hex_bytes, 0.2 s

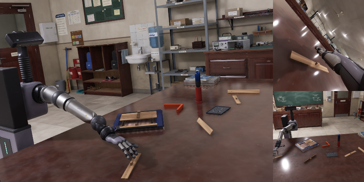R -99 507 1120, 25 93 -28, 61 -38 -70, 16, tips 58 74 73, 25 99 98, 5 106 104, -16 99 99. Base. Camera 526, -2 20 98, 99 11 0

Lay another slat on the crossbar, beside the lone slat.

7EE7EB834800800800CF0800800800800800800800800800800800800800800800
